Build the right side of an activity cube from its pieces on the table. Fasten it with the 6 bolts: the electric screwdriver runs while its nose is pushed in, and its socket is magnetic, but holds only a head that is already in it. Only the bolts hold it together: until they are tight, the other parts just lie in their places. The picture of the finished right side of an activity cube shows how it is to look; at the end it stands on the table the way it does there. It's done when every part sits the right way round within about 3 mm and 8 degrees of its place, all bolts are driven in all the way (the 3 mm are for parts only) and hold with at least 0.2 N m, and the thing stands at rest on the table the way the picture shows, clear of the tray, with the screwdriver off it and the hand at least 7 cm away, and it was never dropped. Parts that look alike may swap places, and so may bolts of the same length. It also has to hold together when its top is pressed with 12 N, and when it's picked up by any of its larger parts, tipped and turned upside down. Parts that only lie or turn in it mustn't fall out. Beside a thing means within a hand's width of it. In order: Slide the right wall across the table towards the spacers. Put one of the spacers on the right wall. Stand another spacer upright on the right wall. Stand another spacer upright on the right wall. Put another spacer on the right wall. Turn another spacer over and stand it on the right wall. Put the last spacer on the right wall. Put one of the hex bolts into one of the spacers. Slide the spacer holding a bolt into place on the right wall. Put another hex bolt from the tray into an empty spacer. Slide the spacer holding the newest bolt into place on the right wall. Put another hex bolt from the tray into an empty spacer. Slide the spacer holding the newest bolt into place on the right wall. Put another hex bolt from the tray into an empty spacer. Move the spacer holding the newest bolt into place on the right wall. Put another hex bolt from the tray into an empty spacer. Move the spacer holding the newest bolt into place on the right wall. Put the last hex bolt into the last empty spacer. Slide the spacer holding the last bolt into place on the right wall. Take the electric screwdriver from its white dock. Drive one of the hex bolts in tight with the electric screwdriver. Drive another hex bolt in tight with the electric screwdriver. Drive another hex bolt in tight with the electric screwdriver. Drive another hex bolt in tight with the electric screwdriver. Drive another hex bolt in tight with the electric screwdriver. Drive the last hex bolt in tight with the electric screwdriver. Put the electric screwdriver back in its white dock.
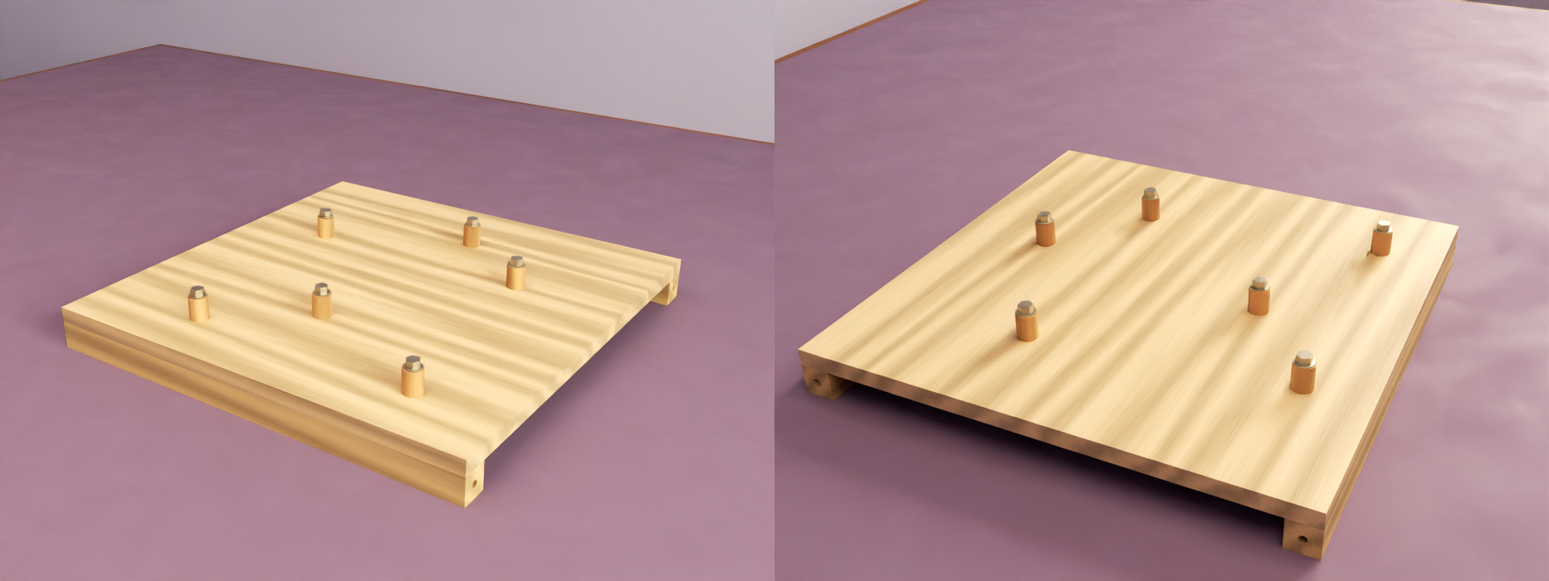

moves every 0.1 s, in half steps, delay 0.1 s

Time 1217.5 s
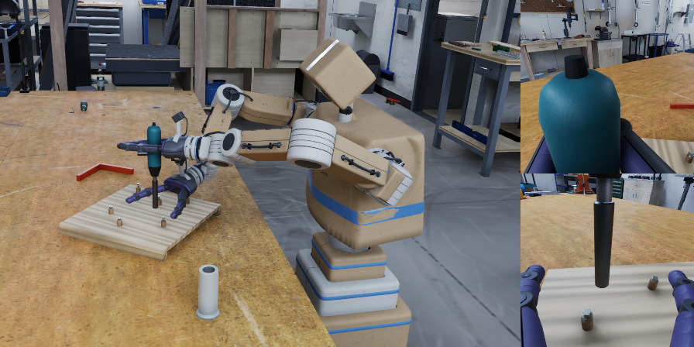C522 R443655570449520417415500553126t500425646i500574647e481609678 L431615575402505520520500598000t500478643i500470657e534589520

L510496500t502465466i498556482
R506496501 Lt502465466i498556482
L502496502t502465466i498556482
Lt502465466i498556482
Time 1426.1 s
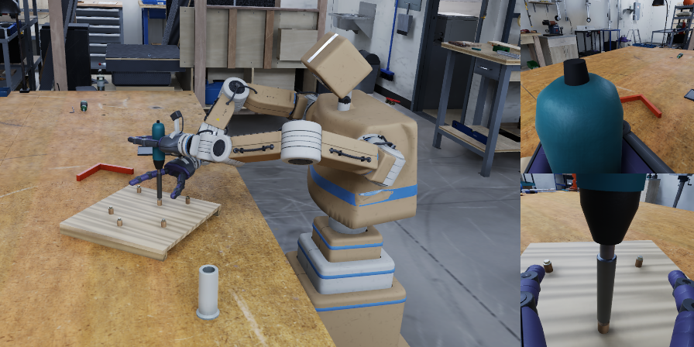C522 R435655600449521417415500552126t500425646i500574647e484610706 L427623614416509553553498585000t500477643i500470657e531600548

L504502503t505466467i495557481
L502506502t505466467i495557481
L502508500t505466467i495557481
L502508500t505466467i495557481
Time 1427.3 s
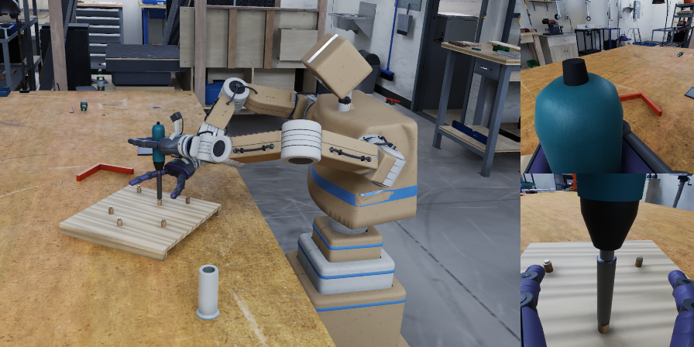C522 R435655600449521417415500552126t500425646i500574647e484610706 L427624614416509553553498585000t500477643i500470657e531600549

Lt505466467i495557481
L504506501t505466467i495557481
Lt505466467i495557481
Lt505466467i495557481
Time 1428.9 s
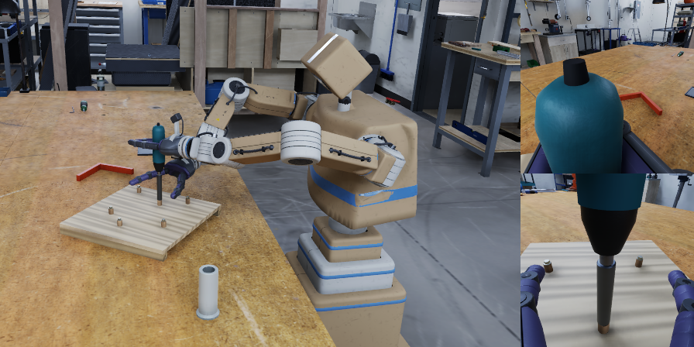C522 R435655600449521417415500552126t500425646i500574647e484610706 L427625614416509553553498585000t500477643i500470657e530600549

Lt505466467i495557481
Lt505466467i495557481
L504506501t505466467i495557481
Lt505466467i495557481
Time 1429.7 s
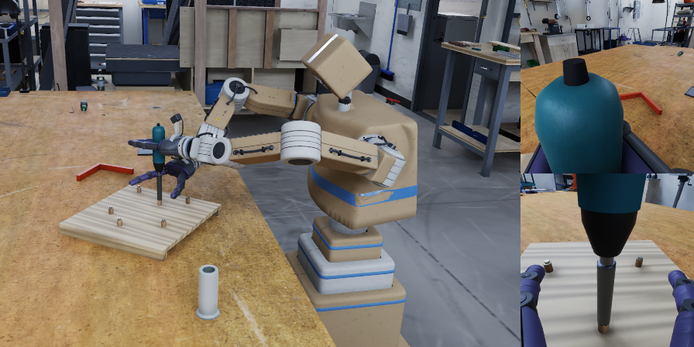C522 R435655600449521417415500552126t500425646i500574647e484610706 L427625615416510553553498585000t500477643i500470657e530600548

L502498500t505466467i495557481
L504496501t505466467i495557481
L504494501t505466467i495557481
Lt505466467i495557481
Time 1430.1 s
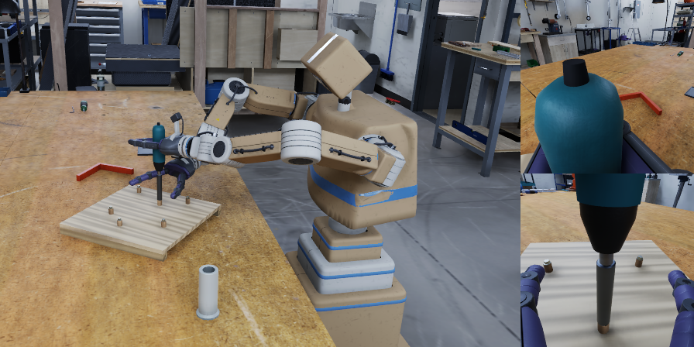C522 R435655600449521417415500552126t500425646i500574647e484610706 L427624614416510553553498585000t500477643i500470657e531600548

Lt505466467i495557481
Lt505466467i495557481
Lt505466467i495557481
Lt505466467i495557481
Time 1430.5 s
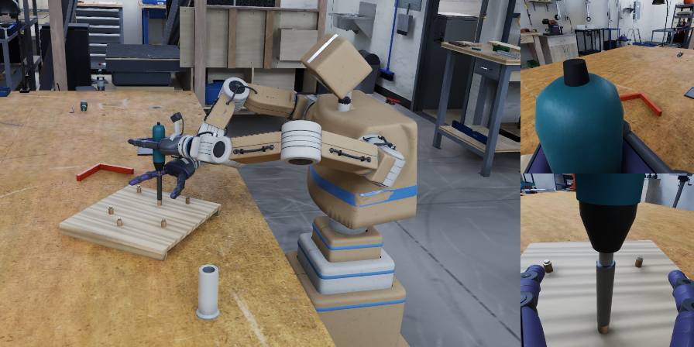C522 R435655600449521417415500552126t500425646i500574647e484610706 L427624614416509553553498585000t500477643i500470657e531600548

Lt505466467i495557481
Lt505466467i495557481
Lt505466467i495557481
Lt505466467i495557481
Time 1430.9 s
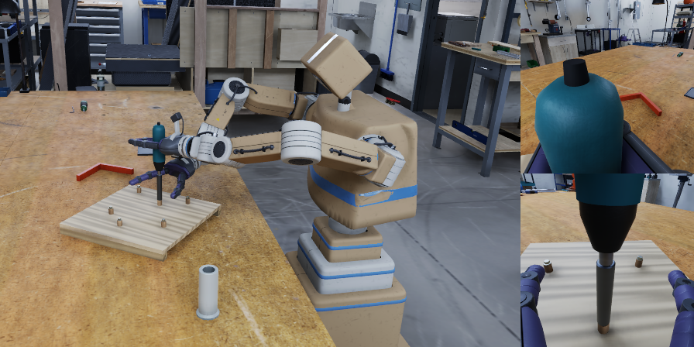C522 R435655600449521417415500552126t500425646i500574647e484610706 L427624614416509553553498585000t500477643i500470657e531600548

Lt505466467i495557481
Lt505466467i495557481
Lt505466467i495557481
Lt505466467i495557481
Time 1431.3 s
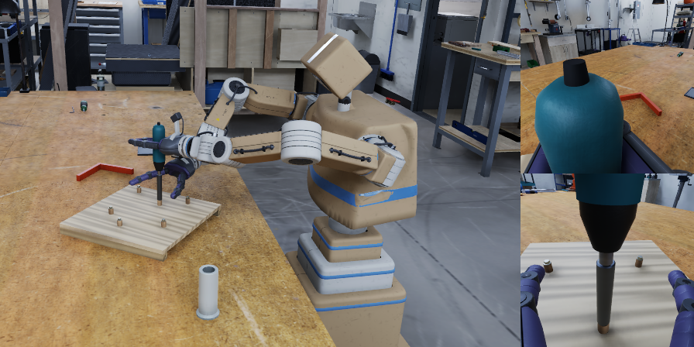C522 R435655600449521417415500552126t500425646i500574647e484610706 L427624614416509553553498585000t500477643i500470657e531600548

L502496502t505466467i495557481
Lt505466467i495557481
Lt505466467i495557481
Lt505466467i495557481
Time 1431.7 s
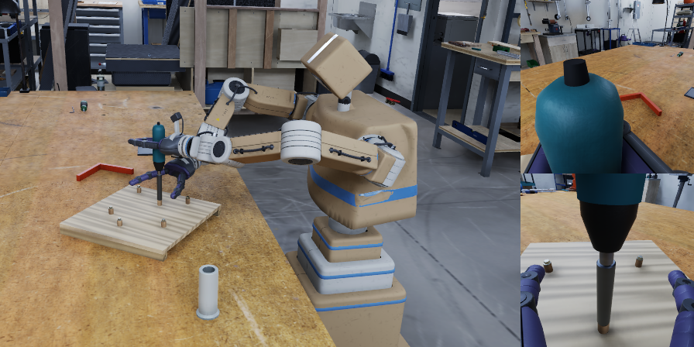C522 R435655600449521417415500552126t500425646i500574647e484610706 L427624615416509553553498585000t500477643i500470657e531600548

Lt505466467i495557481
Lt505466467i495557481
Lt505466467i495557481
Lt505466467i495557481
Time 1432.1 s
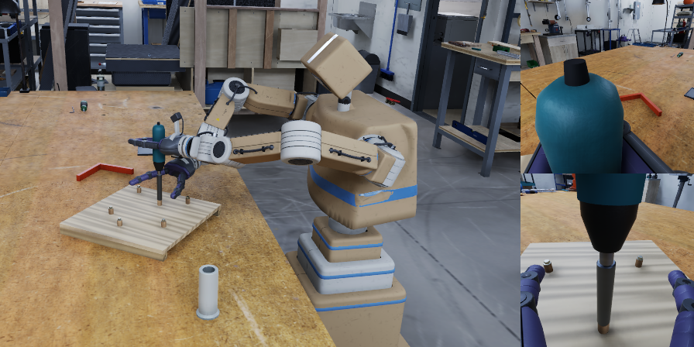C522 R435655600449521417415500552126t500425646i500574647e484610706 L427624615416509553553498585000t500477643i500470657e531600548

Lt505466467i495557481
Lt505466467i495557481
Lt505466467i495557481
Lt505466467i495557481
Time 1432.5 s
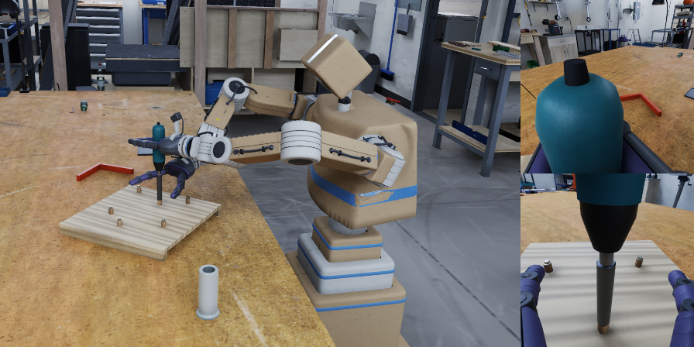C522 R435655600449521417415500552126t500425646i500574647e484610706 L427624615416509553553498585000t500477643i500470657e531600548

Lt505466467i495557481
Lt505466467i495557481
Lt505466467i495557481
Lt505466467i495557481
Lt505466467i495557481
Lt505466467i495557481
Lt505466467i495557481
Lt505466467i495557481
Lt505466467i495557481
Lt505466467i495557481
Lt505466467i495557481
Lt505466467i495557481
Lt505466467i495557481
Lt505466467i495557481
L502492500t505466467i495557481
L502486502t505466467i495557481
L502480502t505466467i495557481
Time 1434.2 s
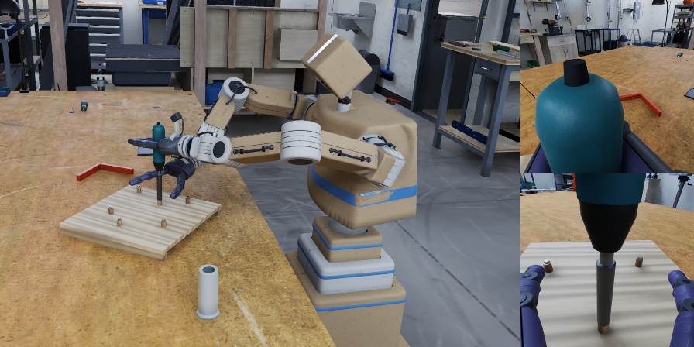C522 R435655600449521417415500552126t500425646i500574647e484610706 L426624614416509553553498585000t500477643i500470657e531600548

L504470503t505466467i495557481
L504462501t505466467i495557481
L502460500t505466467i495557481
L502466502t505466467i495557481
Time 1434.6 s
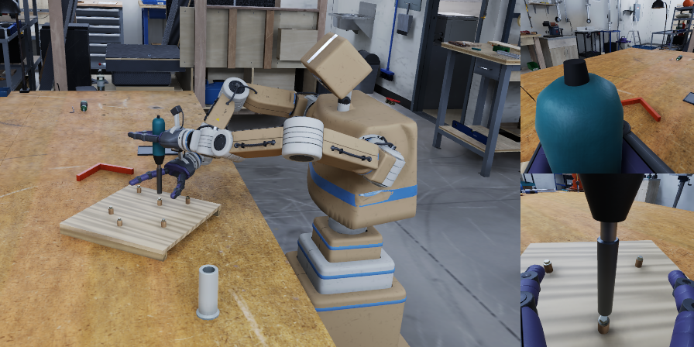C522 R435655600449521417415500552126t500425646i500574647e484610707 L427617614416508553553498585000t500477643i500470657e532597549

L504478503t505466467i495557481
Lt505466467i495557481
Lt505466467i495557481
Lt505466467i495557481
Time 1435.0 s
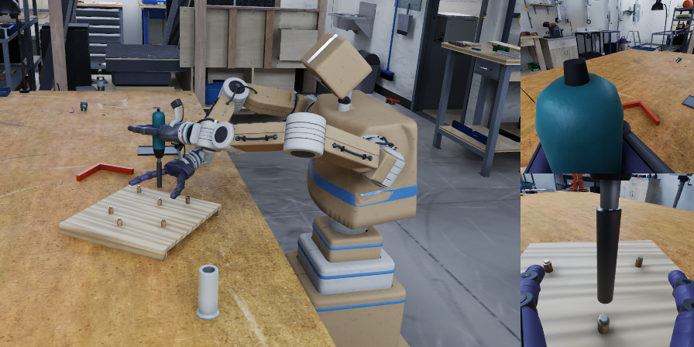C522 R435655600449521417415500552126t500425646i500574647e484610707 L427615615416508553553498585000t500477643i500470657e533596549

L502496502t505466467i495557481
Lt505466467i495557481
Lt505466467i495557481
Lt505466467i495557481
Lt505466467i495557481
Lt505466467i495557481
Lt505466467i495557481
Lt505466467i495557481
Lt505466467i495557481
Lt505466467i495557481
Lt505466467i495557481
Lt505466467i495557481
Lt505466467i495557481
Lt505466467i495557481
Lt505466467i495557481
Lt505466467i495557481
Lt505466467i495557481
Lt505466467i495557481
Lt505466467i495557481
Lt505466467i495557481
Lt505466467i495557481
Lt505466467i495557481
Lt505466467i495557481
Lt505466467i495557481
Lt505466467i495557481
Lt505466467i495557481
Lt505466467i495557481
Lt505466467i495557481
Lt505466467i495557481
Lt505466467i495557481
Lt505466467i495557481
Lt505466467i495557481
Lt505466467i495557481
Lt505466467i495557481
Lt505466467i495557481
Lt505466467i495557481
Lt505466467i495557481
Lt505466467i495557481
Lt505466467i495557481
Lt505466467i495557481
Lt505466467i495557481
Lt506466467i495557481
Lt506466467i495557481
Lt506466467i495557481
Lt506466467i495557481
Lt506466467i494557481
Lt506466467i494557481
Lt506466467i494557481
Lt506466467i494557481
Lt506466467i494557481
Lt506466467i494557481
Lt506466467i494557481
Lt506466467i494557481
Lt506466467i494557481
Lt506466467i494557481
Lt506466467i494557481
Lt506466467i494557481
Lt506466467i494557481
Lt506466467i494557481
Lt506466467i494557481
Lt506466467i494557481
Lt506466467i494557481
Lt506466467i494557481
Lt506466467i494557481
Lt506466467i494557481
Lt506466467i494557481
Lt506466467i494557481
Lt506466467i494557481
Lt506466467i494557481
Lt506466467i494557481
Lt506466467i494557481
Lt506466467i494557481
Lt506466467i494557481
Lt506466467i494557481
Lt506466467i494557481
Lt506466467i494557481
Lt506466467i494557481
Lt506466467i494557481
Lt506466467i494557481
Lt506466467i494557481
Lt506466467i494557481
Lt506466467i494557481
Lt506466467i494557481
Lt506466467i494557481
Lt506466467i494557481
Lt506466467i494557481
Lt506466467i494557481
Lt506466467i494557481
Lt506466467i494557481
Lt506466467i494557481
Lt506466467i494557481
Lt506466467i494557481
Lt506466467i494557481
Lt506466467i494557481
Lt506466467i494557481
Lt506466467i494557481
Lt506466467i494557481
Lt506466467i494557481
Lt506466467i494557481
Lt506466467i494557481
Lt506466467i494557481
Lt506466467i494557481
Lt506466467i494557481
Lt506466467i494557481
Lt506466467i494557481
Lt506466467i494557481
Lt506466467i494557481
Lt506466467i494557481
Lt506466467i494557481
Lt506466467i494557481
Lt506466467i494557481
Lt506466467i494557481
Lt506466467i494557481
Lt506466467i494557481
Lt506466467i494557481
Lt506466467i494557481
Lt506466467i494557481
Lt506466467i494557481
Lt506466467i494557481
Lt506466467i494557481
Lt506466467i494557481
Lt506466467i494557481
Lt506466467i494557481
Lt506466467i494557481
Lt506466467i494557481
Lt506466467i494557481
Lt506466467i494557481
Lt506466467i494557481
Lt506466467i494557481
Lt506466467i494557481
Lt506466467i494557481
Lt506466467i494557481
Lt506466467i494557481
Lt506466467i494557481
Lt506466467i494557481
Lt506466467i494557481
Lt506466467i494557481
Lt506466467i494557481
Lt506466467i494557481
Lt506466467i494557481
Lt506466467i494557481
Lt506466467i494557481
Lt506466467i494557481
Lt506466467i494557481
Lt506466467i494557481
Lt506466467i494557481
Lt506466467i494557481
Lt506466467i494557481
Lt506466467i494557481
Lt506466467i494557481
Lt506466467i494557481
Lt506466467i494557481
Lt506466467i494557481
Lt506466467i494557481
Lt506466467i494557481
Lt506466467i494557481
Lt506466467i494557481
Lt506466467i494557481
Lt506466467i494557481
Lt506466467i494557481
Lt506466467i494557481
Lt506466467i494557481
Lt506466467i494557481
Lt506466467i494557481
Lt506466467i494557481
Lt506466467i494557481
Lt506466467i494557481
Lt506466467i494557481
Lt506466467i494557481
Lt506466467i494557481
Lt506466467i494557481
Lt506466467i494557481
Lt506466467i494557481
Lt506466467i494557481
Lt506466467i494557481
Lt506466467i494557481
Lt506466467i494557481
Lt506466467i494557481
Lt506466467i494557481
Lt506466467i494557481
Lt506466467i494557481
Lt506466467i494557481
Lt506466467i494557481
Lt506466467i494557481
Lt506466467i494557481
Lt506466467i494557481
Lt506466467i494557481
Lt506466467i494557481
Lt506466467i494557481
Lt506466467i494557481
Lt506466467i494557481
Lt506466467i494557481
Lt506466467i494557481
Lt506466467i494557481
Lt506466467i494557481
Lt506466467i494557481
Lt506466467i494557481
Lt506466467i494557481
Lt506466467i494557481
Lt506466467i494557481
Lt506466467i494557481
Lt506466467i494557481
Lt506466467i494557481
Lt506466467i494557481
Lt506466467i494557481
Lt506466467i494557481
Lt506466467i494557481
Lt506466467i494557481
Lt506466467i494557481
Lt506466467i494557481
Lt506466467i494557481
Lt506466467i494557481
Lt506466467i494557481
Lt506466467i494557481
Lt506466467i494557481
Lt506466467i494557481
Lt506466467i494557481
Lt506466467i494557481
Lt506466467i494557481
Lt506466467i494557481
Lt506466467i494557481
Lt506466467i494557481
Lt506466467i494557481
Lt506466467i494557481
Lt506466467i494557481
R505496507 L502488500t506466467i494557481
R510494514500502498500 L504474501t506466467i494557481
R519488530503504496500 L503456494498498500500t506466467i494557481
R530480546505506493500 L501444484498494498500t506466467i494557481e511470508
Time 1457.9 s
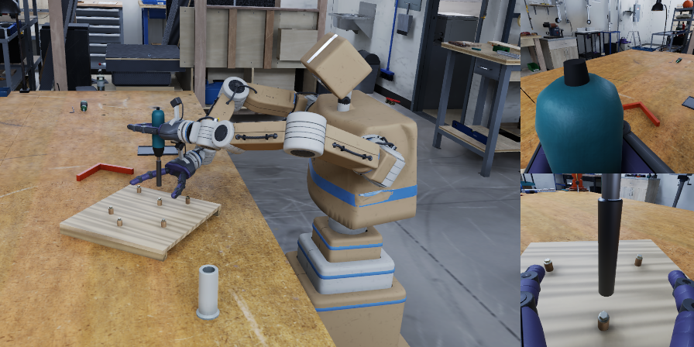C522 R436655601448522417415501553126t500425646i500574647e484608709 L427612614416508553553498585000t500477643i500470657e534593549

R538476562506508491500 L497446463498486498500t506466467i494557481
R544476573506512491500 L493464436498478498500t506466467i494557481
R547478576508512489500e517446554 L490486409498470498500t506466467i494557481
R548476574508512489500 L489496390498464498500t506466467i494557481
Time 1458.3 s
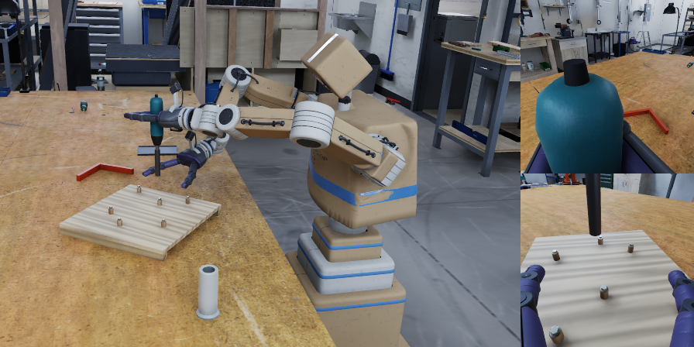C522 R444651615444528422419503559126t500425646i500574647e486597721 L425604604410509543543498590000t500477643i500470657e538589547

R541476566508510491500 L491496382498460498500t506466467i494557481
R531480554505508493500 L493496383498458498500t506466467i494557481e514490488
R520486546506508491500e510482532 L492496385498460500500t506466467i494557481
R513488549508510489500 L493494383498460500500t506466467i494557481
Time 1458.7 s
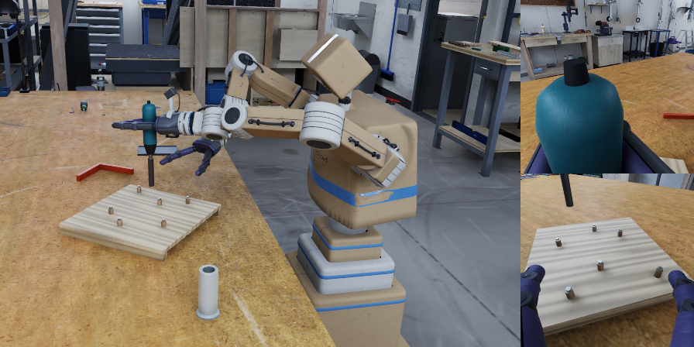C522 R451647628441534427423505564126t500425646i500574647e490589729 L423604579402510517517498599000t500477643i500470657e542587543

R509488563511512486500 L493496381498460498500t506466467i494557481e499512492
R510484579513514482500 L497492380498458498500t506466467i494557481
R510482593514518478500 L499496380498458498500t506466467i494557481
R509484597514520478500 L500494386498460500500t506466467i494557481
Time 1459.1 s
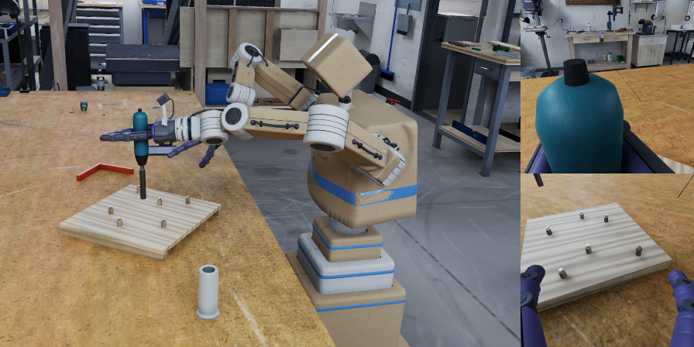C522 R453645642440546435430508571126t500425646i500574647e497582739 L421604553401510488488498599000t500477643i500470657e543589541

R511484599516520479500e539478556 L502494387498460500500t506466467i494557481
R510484601516520479500e534490559 L503496385498460500500t506466467i494557481
R512482604516522479500e528502558 L504496387498460500500t506466467i494557481
R512480602516524479500 L505496395500462500500t506466467i494557481
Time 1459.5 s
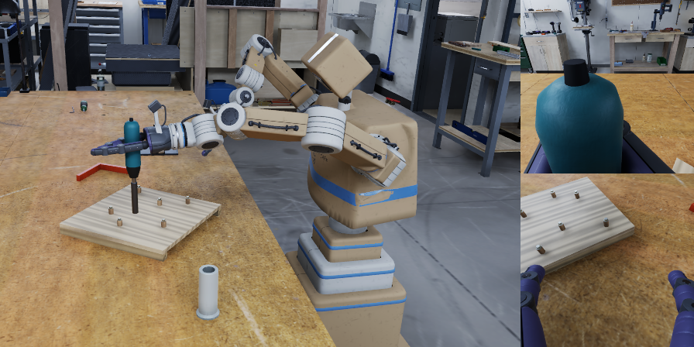C522 R455643663440561448442511581126t500425646i500574647e504579752 L421604528408510462461499592000t500477643i500470657e540591542

R512480602518524481500e527504543 L505496418500470500500t506466467i494557481
R512482602518524481500e519512540 L506494442500478500500t506466467i494557481
R512482600516522480500 L505496472498488500500t506466467i494557481
R510482601516524480500 L504496491t506466467i494557481
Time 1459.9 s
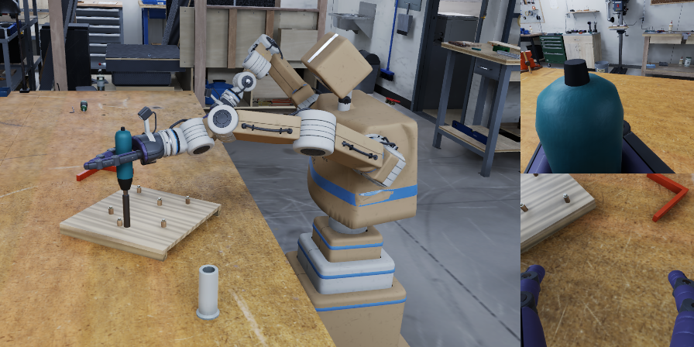C522 R457640684442573465457508590126t500425646i500574647e510581762 L422604511417509445445499583000t500477643i500470657e537593545

R511482597517524483500 Lt506466467i494557481
R511484585517522485500 Lt506466467i494557481
R510486571512518488500 L504496503502500498500t506466467i494557481
R506488548510512492500e512490500 Lt506466467i494557481
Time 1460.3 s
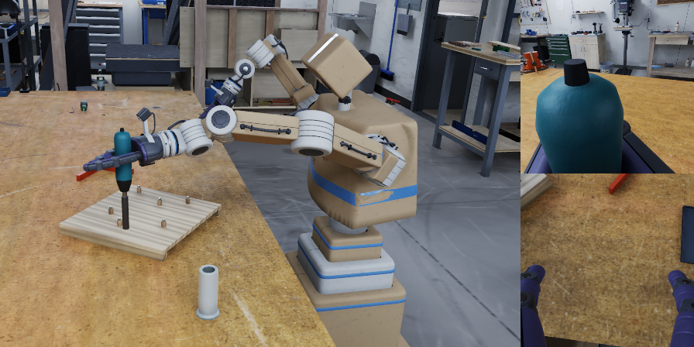C522 R459637704446582482472503596126t500425646i500574647e516580767 L422604511418508444444499583000t500477643i500470657e536593545

R505492527507508495500 Lt506466467i494557481
Lt506466467i494557481
R504498503 Lt506466467i494557481
Lt506466467i494557481
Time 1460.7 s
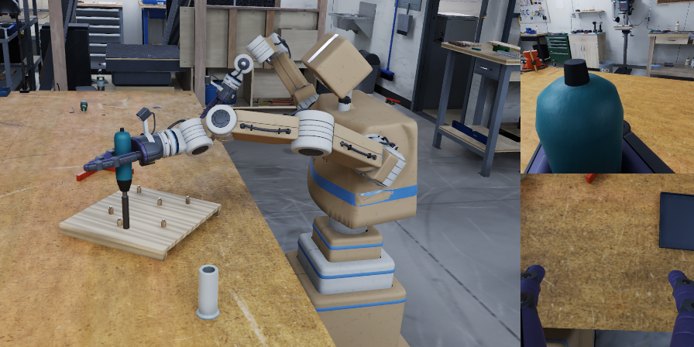C522 R460636709448584487476500597126t500425646i500574647e517579767 L422604511418509444444499583000t500477643i500470657e536593545

Lt506466467i494557481
Lt506466467i494557481
Lt506466467i494557481
Lt506466467i494557481
Lt506466467i494557481
Lt506466467i494557481 B496502504
Lt506466467i494557481 B486509517
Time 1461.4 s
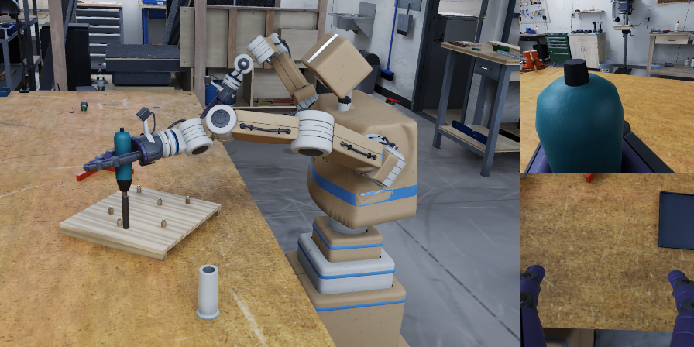C522 R460637709448585487476500597126t500425646i500574647e517579767 L422604510418509444444499583000t500477643i500470657e537593545

Lt506466467i494557481 B473517533
L514492493502500500500t506466467i494557481 B463522543
Lt506466467i494557481 B458524548
Lt506466467i494557481 B463522544
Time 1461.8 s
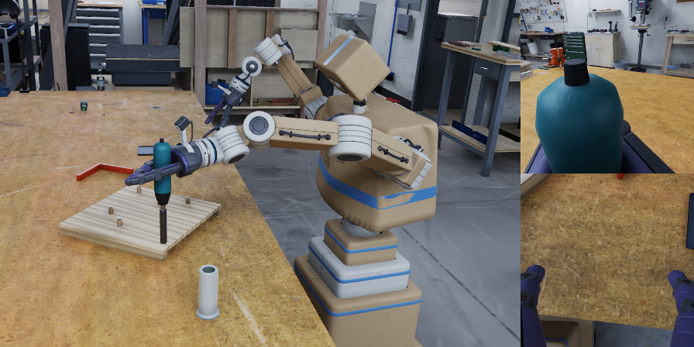C522 R471636690450584482465500594126t500425646i500574647e521579754 L456603488425509435435498576000t500477643i500470657e566593536

Lt506466467i494557481 B473517532
R493502502 Lt506466467i494557481
Lt506466467i494557481
Lt506466467i494557481
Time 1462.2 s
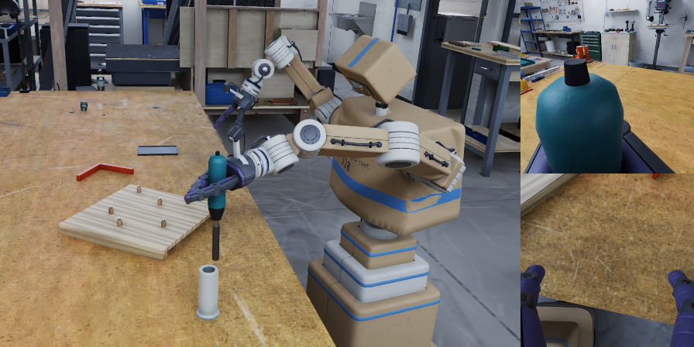C522 R476636681451585479460500592126t500425646i500574647e523579748 L472604479428509431431499572000t500477643i500470657e579594533

Lt506466467i494557481
Lt506466467i494557481
Lt506466467i494557481
Lt506466467i494557481
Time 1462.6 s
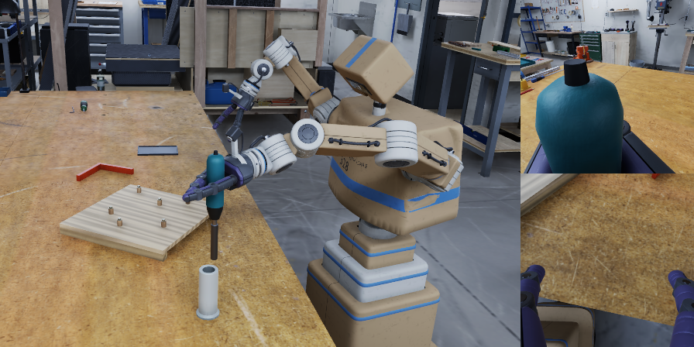C522 R477636681451585479460500592126t500425646i500574647e523579748 L473603479428509431430499572000t500477643i500470657e580593533

Lt506466467i494557481
Lt506466467i494557481
Lt506466467i494557481
Lt506466467i494557481
Lt506466467i494557481
Lt506466467i494557481
Lt506466467i494557481
Lt506466467i494557481
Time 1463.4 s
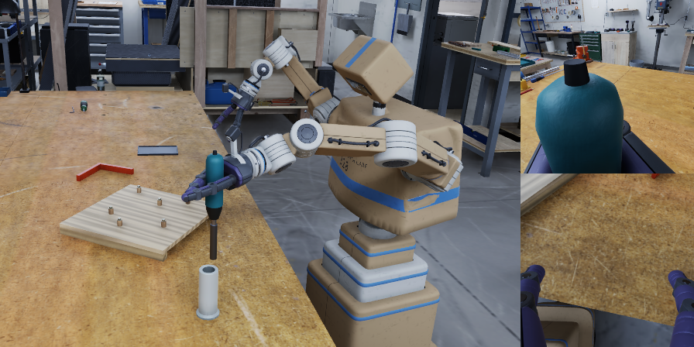C522 R477636681451585479460500592126t500425646i500574647e523579748 L473603480428509431431499572000t500477643i500470657e580593533

Lt506466467i494557481
Lt506466467i494557481
Lt506466467i494557481
Lt506466467i494557481
Lt506466467i494557481
Lt506466467i494557481
Lt506466467i494557481
Lt506466467i494557481
Lt506466467i494557481
Lt506466467i494557481
Lt506466467i494557481
Lt506466467i494557481
Lt506466467i494557481
Lt506466467i494557481
L501502504t506466467i494557481
L495514507t506466467i494557481
L494514506t506466467i494557481
L499506504502500501500t506466467i494557481
Lt506466467i494557481
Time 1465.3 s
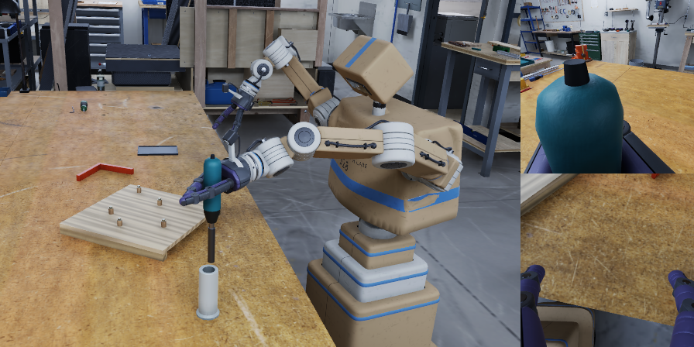C522 R476636681451585479460500592126t500425646i500574647e523579748 L471606480428509431431499572000t500477643i500470657e578595533

Lt506466467i494557481
Lt506466467i494557481
Lt506466467i494557481
Lt506466467i494557481
Lt506466467i494557481
Lt506466467i494557481
Lt506466467i494557481
Lt506466467i494557481
Lt506466467i494557481
Lt506466467i494557481
Lt506466467i494557481
Lt506466467i494557481
Lt506466467i494557481
Lt506466467i494557481
Lt506466467i494557481
Lt506466467i494557481
Lt506466467i494557481
Lt506466467i494557481
Lt506466467i494557481
Lt506466467i494557481
Lt506466467i494557481
Lt506466467i494557481
Lt506466467i494557481
Lt506466467i494557481
Lt506466467i494557481
Lt506466467i494557481
Lt506466467i494557481
Lt506466467i494557481
Lt506466467i494557481
Lt506466467i494557481
Lt506466467i494557481
Lt506466467i494557481
Lt506466467i494557481
Lt506466467i494557481
Lt506466467i494557481
Lt506466467i494557481
Lt506466467i494557481
Lt506466467i494557481
Lt506466467i494557481
Lt506466467i494557481
Lt506466467i494557481
Lt506466467i494557481
Lt506466467i494557481
Lt506466467i494557481
Lt506466467i494557481
Lt506466467i494557481
Lt506466467i494557481
Lt506466467i494557481
Lt506466467i494557481
Lt506466467i494557481
Lt506466467i494557481
Lt506466467i494557481
Lt506466467i494557481
Lt506466467i494557481
Lt506466467i494557481
Lt506466467i494557481
Lt506466467i494557481
Lt506466467i494557481
Lt506466467i494557481
Lt506466467i494557481
Lt506466467i494557481
Lt506466467i494557481
Lt506466467i494557481
Lt506466467i494557481
Lt506466467i494557481
Lt506466467i494557481
Lt506466467i494557481
Lt506466467i494557481
Lt506466467i494557481
Lt506466467i494557481
Lt506466467i494557481
Lt506466467i494557481
Lt506466467i494557481
Lt506466467i494557481
Lt506466467i494557481
Lt506466467i494557481
Lt506466467i494557481
Lt506466467i494557481
Lt506466467i494557481
Lt506466467i494557481
Lt506466467i494557481
Lt506466467i494557481
Lt506466467i494557481
Lt506466467i494557481
Lt506466467i494557481
Lt506466467i494557481
Lt506466467i494557481
Lt506466467i494557481
Lt506466467i494557481
Lt506466467i494557481
Lt506466467i494557481
L503498503t506466467i494557481
L501500503t506466467i494557481
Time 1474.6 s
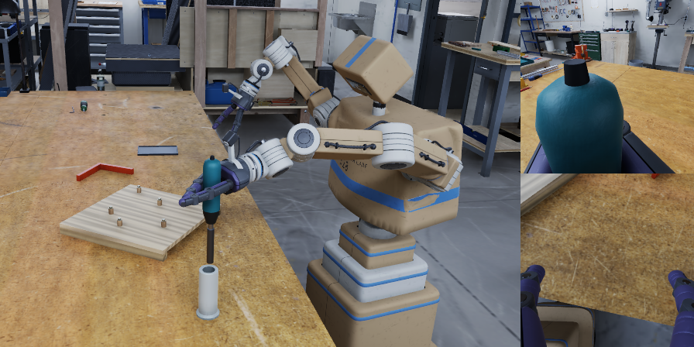C522 R477636681451585479460500592126t500425646i500574647e523579748 L471606480428509431431498572000t500477643i500470657e579595533

L501504503t506466467i494557481
L501506503499500497500t506466467i494557481
L504508501t506466467i494557481
L503508503t506466467i494557481
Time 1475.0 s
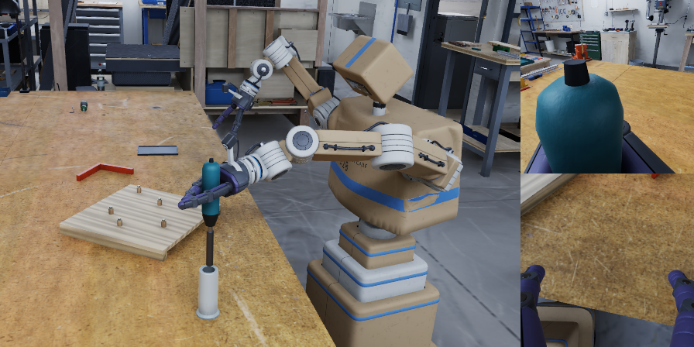C522 R476636681451585479460500592126t500425646i500574647e523579748 L471608481428509431431499572000t500477643i500470657e578596533

L504506501t506466467i494557481
L504506501t506466467i494557481
L504506501t506466467i494557481
L504506501t506466467i494557481
